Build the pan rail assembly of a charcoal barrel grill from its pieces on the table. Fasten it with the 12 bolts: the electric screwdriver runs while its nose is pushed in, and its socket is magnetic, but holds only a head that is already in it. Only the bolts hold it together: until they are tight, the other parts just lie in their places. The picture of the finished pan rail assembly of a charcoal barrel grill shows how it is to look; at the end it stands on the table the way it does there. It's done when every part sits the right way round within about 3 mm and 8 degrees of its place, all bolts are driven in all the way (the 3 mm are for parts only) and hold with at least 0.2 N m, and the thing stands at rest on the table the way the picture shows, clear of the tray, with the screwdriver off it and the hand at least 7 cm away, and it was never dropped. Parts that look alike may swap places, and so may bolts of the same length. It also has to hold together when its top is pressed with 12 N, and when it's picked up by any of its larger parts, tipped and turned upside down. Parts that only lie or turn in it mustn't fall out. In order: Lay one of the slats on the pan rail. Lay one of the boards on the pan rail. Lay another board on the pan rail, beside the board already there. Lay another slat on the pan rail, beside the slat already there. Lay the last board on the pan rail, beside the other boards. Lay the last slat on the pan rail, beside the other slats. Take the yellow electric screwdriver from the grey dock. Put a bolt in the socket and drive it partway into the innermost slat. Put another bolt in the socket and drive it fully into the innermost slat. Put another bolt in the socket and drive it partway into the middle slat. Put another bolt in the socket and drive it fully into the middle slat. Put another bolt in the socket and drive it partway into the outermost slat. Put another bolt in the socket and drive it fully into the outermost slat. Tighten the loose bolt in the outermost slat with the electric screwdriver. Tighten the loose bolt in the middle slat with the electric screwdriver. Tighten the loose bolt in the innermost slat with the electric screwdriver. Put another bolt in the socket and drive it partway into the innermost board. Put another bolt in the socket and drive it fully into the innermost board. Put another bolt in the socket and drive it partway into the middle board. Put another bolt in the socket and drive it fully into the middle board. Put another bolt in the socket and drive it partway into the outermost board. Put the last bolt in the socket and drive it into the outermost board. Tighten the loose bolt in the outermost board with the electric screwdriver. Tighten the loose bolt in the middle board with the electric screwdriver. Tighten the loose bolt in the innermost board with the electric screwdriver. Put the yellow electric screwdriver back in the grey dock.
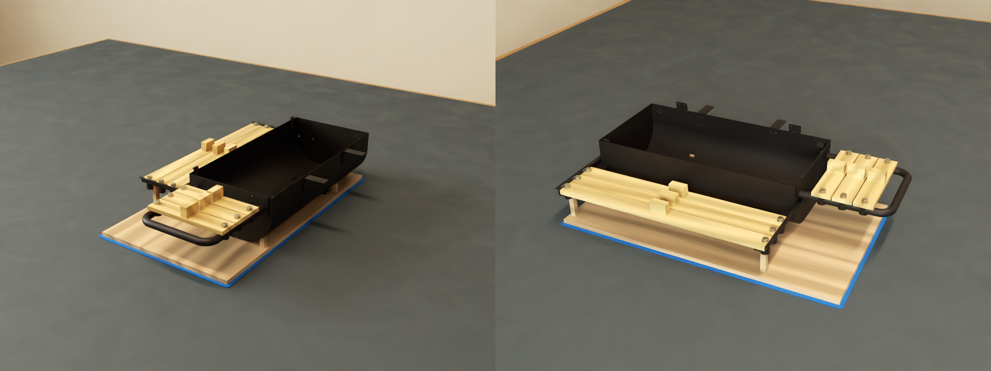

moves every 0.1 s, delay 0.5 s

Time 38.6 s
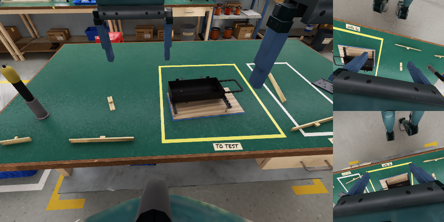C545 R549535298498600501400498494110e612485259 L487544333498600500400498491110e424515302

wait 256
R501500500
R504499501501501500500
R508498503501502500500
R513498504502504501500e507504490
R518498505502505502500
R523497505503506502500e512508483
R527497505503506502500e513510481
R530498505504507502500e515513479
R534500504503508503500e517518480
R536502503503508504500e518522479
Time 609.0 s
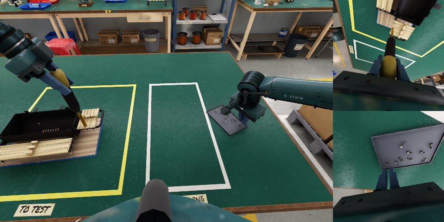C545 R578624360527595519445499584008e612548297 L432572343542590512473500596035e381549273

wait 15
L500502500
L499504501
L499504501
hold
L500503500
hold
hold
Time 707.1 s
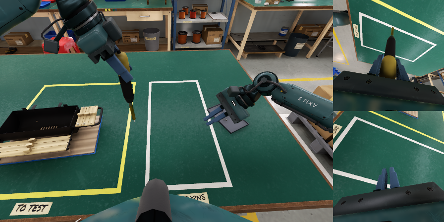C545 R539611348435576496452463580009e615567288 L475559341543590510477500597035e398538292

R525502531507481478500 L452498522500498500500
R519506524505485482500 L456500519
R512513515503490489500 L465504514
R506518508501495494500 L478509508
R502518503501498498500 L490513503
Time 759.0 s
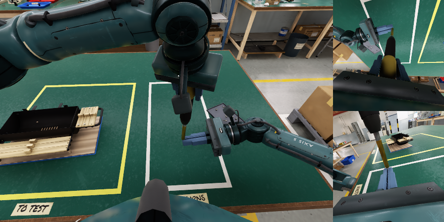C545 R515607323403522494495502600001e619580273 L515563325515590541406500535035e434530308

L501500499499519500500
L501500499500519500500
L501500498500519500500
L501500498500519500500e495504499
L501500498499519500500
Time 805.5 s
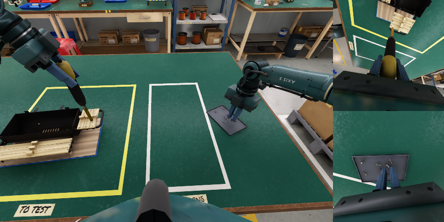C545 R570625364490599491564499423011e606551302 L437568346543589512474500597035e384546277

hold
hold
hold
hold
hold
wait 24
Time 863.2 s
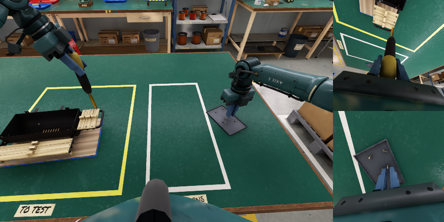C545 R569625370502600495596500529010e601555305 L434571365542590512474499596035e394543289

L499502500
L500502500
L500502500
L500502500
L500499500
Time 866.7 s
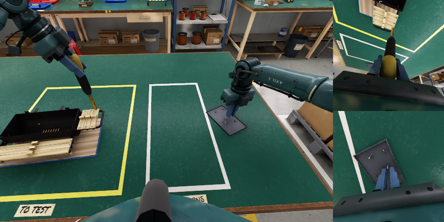C545 R569625370502600495596500529010e601555305 L433572365542590513474499596035e394544289

L502500500
L502500500
hold
hold
hold
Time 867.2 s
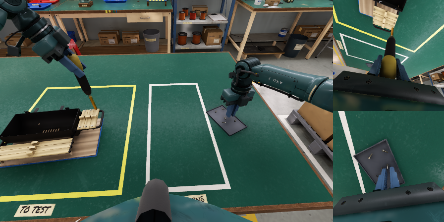C545 R569625370502600495596500529010e601555305 L433572365543590513474499596035e393544289

hold
hold
hold
hold
hold
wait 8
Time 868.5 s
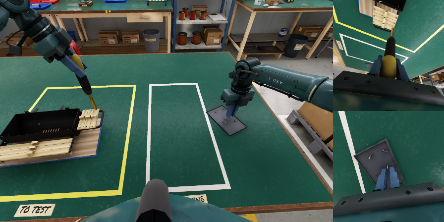C545 R569625370502600495596500529010e601555305 L434572365542590512474499596035e394544289

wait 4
L499500499
hold
L498500499
L498501499
L498501499
L497501499
hold
L497501500
hold
hold
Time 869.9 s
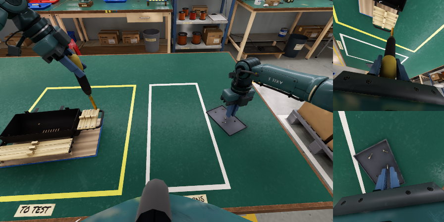C545 R569625370502600495596500529010e601555305 L433572365543590513474499596035e394544289

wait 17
L499502500
L501504500
L502506501
L502506501
hold
hold
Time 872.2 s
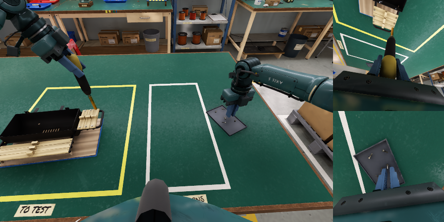C545 R569625370502600495596500529010e601555305 L433572365543589513474499596035e393544288

hold
hold
hold
L500501500
L500499500
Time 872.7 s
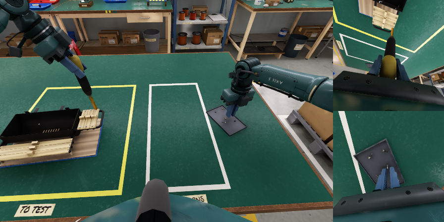C545 R569625370502600496596500529010e601555305 L433573365542590512474499596035e394545289

hold
hold
hold
hold
hold
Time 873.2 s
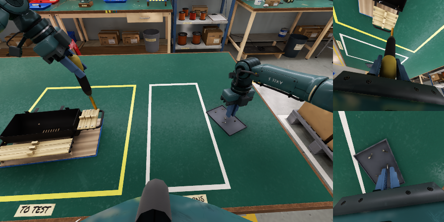C545 R569625370502600496596500529010e601555305 L433573365542590512474499596035e394545289

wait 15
L501504500
L501506500
hold
hold
hold
hold
hold
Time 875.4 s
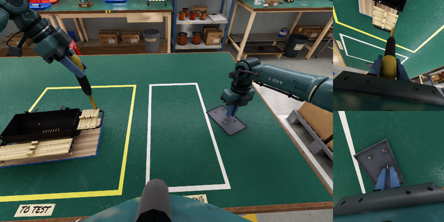C545 R569625370502600496596500529010e601555305 L434573365542590512474499596035e394545289

hold
Le503508502
L501504501
hold
hold
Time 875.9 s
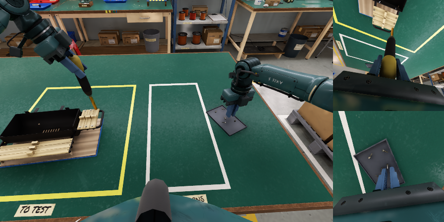C545 R569625370502600496596500529010e601555305 L434573365542590512474499596035e394545289

L500503500
hold
L500504500
hold
hold
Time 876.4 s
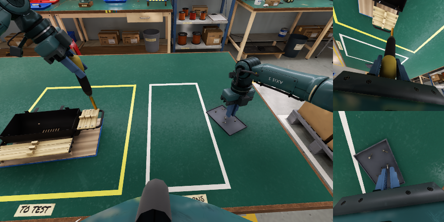C545 R569625370502600496596500529010e601555305 L434573365542590512474499596035e395546290

hold
hold
L500504501
hold
hold
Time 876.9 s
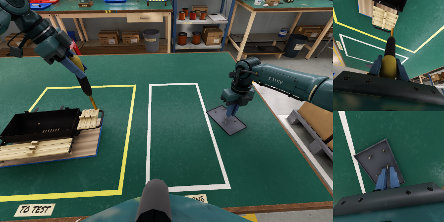C545 R569625370502600496596500529010e601555305 L434573365542590512474499596035e395546289

L501504500
hold
hold
R500502500
R500504500500501500500
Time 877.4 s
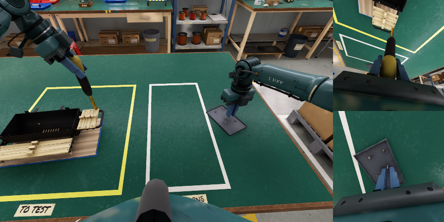C545 R569625370502600496596500529010e601555305 L434573365542590512474499596035e395546290

R500506500500502500500 L500504500
R499505501
R499504501500501500500 L500504500
R499504500
R500504500
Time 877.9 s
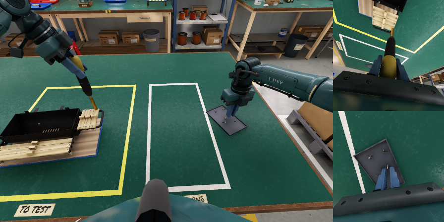C545 R569625370502600496596500529010e601555305 L434574365542590512474499596035e395547289

R500504500
R500503501
R500503501
R500504501
R500500500
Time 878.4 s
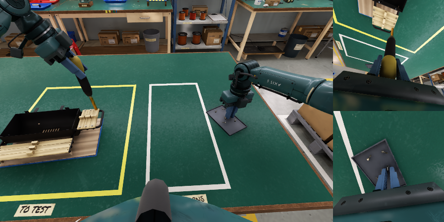C545 R569628370502600495596500527010e600556305 L434574365542590512474499596035e394547289

hold
hold
hold
hold
hold
hold
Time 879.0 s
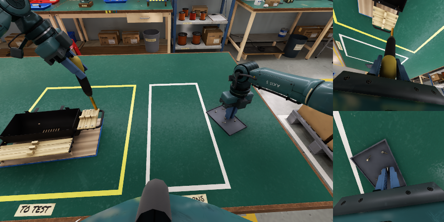C545 R569629370502600496596500527010e600557305 L434574365542590512474499596035e395547289

hold
hold
R500501501500500500490
hold
hold
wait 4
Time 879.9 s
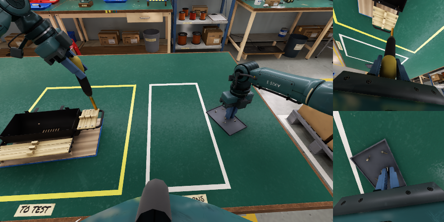C545 R569628370502600496596500527004e600557305 L434574365542590512474499596035e394547289

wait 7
L500499501
L500492500
L501486494
L503481485
L505484472
L506493463
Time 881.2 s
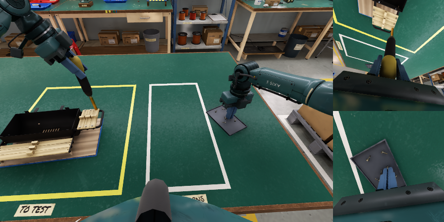C545 R569628370502600496596500527002e600557305 L434574365542590512474499596035e394547289

L506499461
L506500465
L504501476
L502505486
L500507494
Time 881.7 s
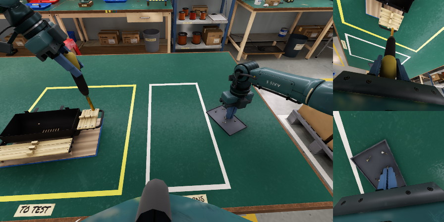C545 R569628370501600496596500527002e600557305 L435568357542590512473499596035e391546286

L499508498
L499505500
hold
hold
hold
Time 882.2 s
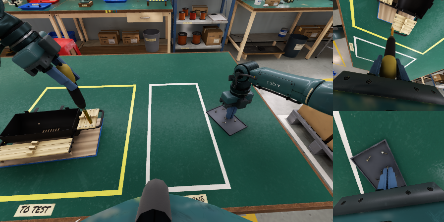C545 R569628370502600496596500527002e600557305 L437570344542590512474499596035e383548277

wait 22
L500502500
L500507500
L500511500
L500511500
L500507500499500500500
L500504500
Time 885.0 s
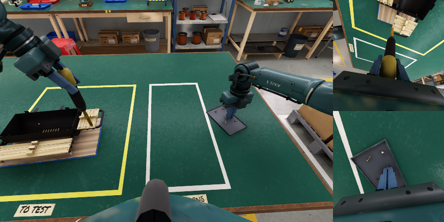C545 R569628370502600496596500527002e600557305 L437572343542590512474500596035e383549275

hold
hold
L500505500
hold
hold
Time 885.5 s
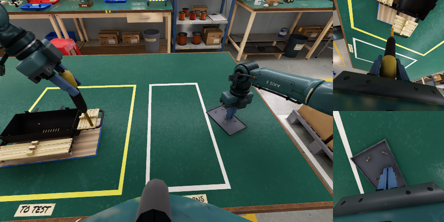C545 R569629370501600496596500527002e600557305 L437573344542590512474499596035e382550275

hold
L500505500
hold
hold
hold
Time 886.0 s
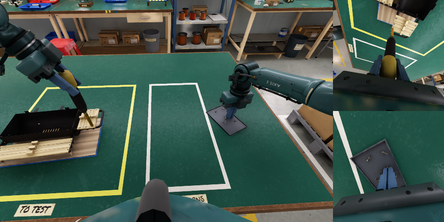C545 R569628370502600496596500527002e600557305 L437573344542590512474499596035e383550275

L500505500
hold
hold
L500505500
hold
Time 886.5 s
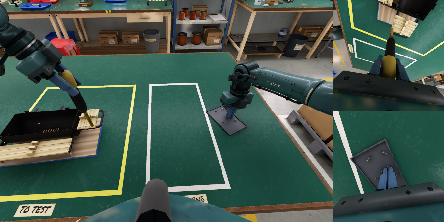C545 R569628370502600496596500527002e600557305 L437573344543590512474499596035e383550275

hold
L500505500
hold
hold
L500505500
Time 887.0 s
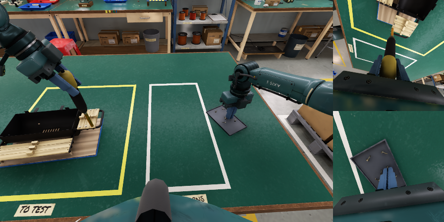C545 R569628370502600496596500527002e600557305 L437573344543590512474499596035e383550275

hold
hold
hold
hold
L500506500
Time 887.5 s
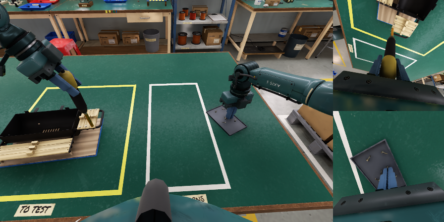C545 R569628370502600496596500527002e600557305 L437574344543590512474499596035e383550275

hold
L500505500
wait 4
Le516539509
hold
hold
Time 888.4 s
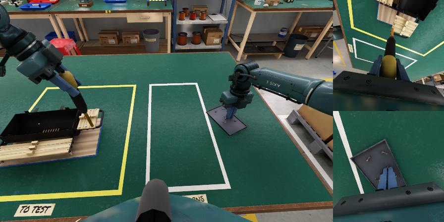C545 R569628370502600496596500527002e600557305 L437574344543590512474499596035e383550275

L499504500
L501500499
L501495499
L495492498
L487490498
L485492498499499500500
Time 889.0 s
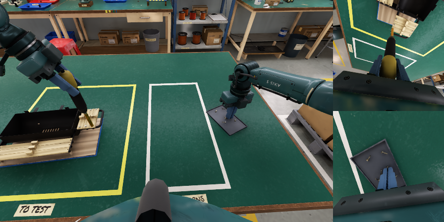C545 R569628370502600496596500527002e600557305 L437574344542590512473499596035e387559278

L490499499500499500500
L495502500
hold
L500499500
hold
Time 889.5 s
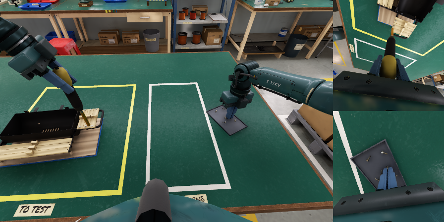C545 R569628370502600496596500527002e600557305 L434570343542590512474500596035e386558277

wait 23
L500503500
L500508500
L500510500
L500510500
L500507501
L500506501
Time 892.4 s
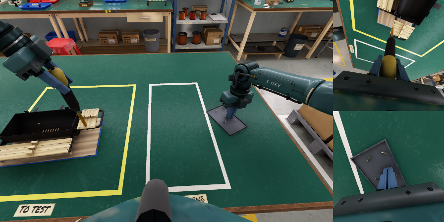C545 R569628370502600496596500527002e600557305 L432571343542590512473500596035e385558276

L501505502
hold
hold
hold
hold
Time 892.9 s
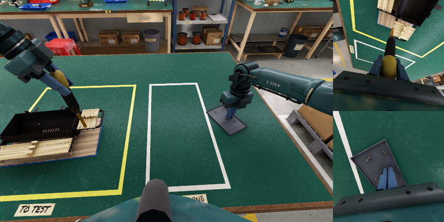C545 R569628371502600496596500527002e600557305 L432573343542590511473501596035e385559276

L500505500
hold
hold
hold
hold
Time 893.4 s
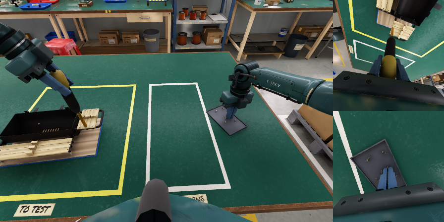C545 R569628370502600496596500527002e600557305 L432573343542590513473499596035e385559276

L500505500
hold
hold
hold
hold
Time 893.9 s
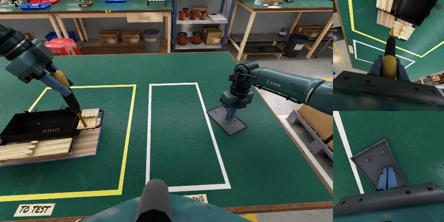C545 R569628370502600496596500527002e600557305 L432573343542590513473499596035e385559275

L500505500
hold
hold
hold
hold
